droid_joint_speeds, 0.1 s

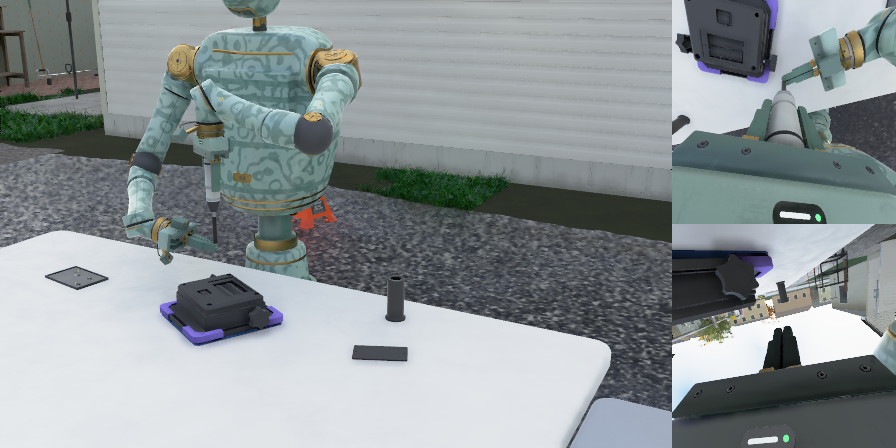R joints 23 21 -51 80 132 -67 100, 336 39 120, -17 97 -19, -98 -18 0, 1. L joints 73 22 -77 121 122 -130 113, 335 50 279, 1 -1 -100, -48 -87 0, 34. Torso joints 407. Base. Camera 1791 1244 742, -83 -48 -29, -50 87 -1

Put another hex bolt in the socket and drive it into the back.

[0.00, 0.00, 0.00, 0.00, -0.01, 0.00, 0.00, 1.00, 0.14, 0.01, -0.16, -0.02, -0.07, 0.21, 0.91, 1.00, 0.000, 0.000, 0.000, 0.00]
